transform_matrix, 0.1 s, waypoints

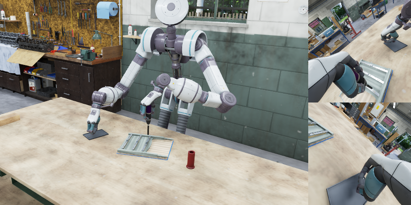R 737 -183 785, 5 -5 -100, 94 33 3, 0, tips 24 51 133, 28 66 135, 9 54 86. L 579 151 943, -4 0 -100, -98 21 4, 22, tips 20 -31 153, 35 -72 154, 8 -75 154. Base. Camera 1921 1086 1608, -79 -52 -33, -56 83 3
right matrix: -0.324 0.945 0.051 0.737 0.944 0.326 -0.049 -0.183 -0.063 0.032 -0.998 0.785; gripper: 0.000; thumb: 0.024 0.051 0.133; index: 0.028 0.066 0.135; middle: 0.009 0.054 0.086
left matrix: -0.207 -0.978 -0.038 0.579 -0.978 0.207 0.003 0.151 0.005 0.038 -0.999 0.943; gripper: 0.022; thumb: 0.020 -0.031 0.153; index: 0.035 -0.072 0.154; middle: 0.008 -0.075 0.154
base: 0.000 0.000 0.000

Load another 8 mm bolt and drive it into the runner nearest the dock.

right matrix: -0.365 0.925 0.109 0.732 0.922 0.375 -0.098 -0.174 -0.131 0.064 -0.989 0.789; thumb: 0.024 0.053 0.131; index: 0.028 0.064 0.134; middle: 0.009 0.055 0.086
left matrix: -0.207 -0.978 -0.036 0.586 -0.978 0.207 0.002 0.141 0.005 0.036 -0.999 0.961; gripper: 0.007; thumb: 0.023 -0.066 0.141; index: 0.032 -0.059 0.149; middle: 0.007 -0.054 0.143
